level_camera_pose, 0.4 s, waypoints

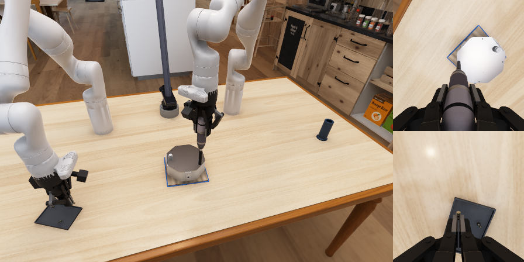R -388 617 442, 7 100 2, 10 1 -100, 2. L 29 448 601, -1 100 -1, -83 0 57, 32. Camera 1438, 1 61 79, 100 -2 0
R403654360507600502510501400002 L507612400499600499417500557032

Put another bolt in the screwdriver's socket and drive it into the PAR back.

R424642379542590512519504402000 L494599402483598494409487539022
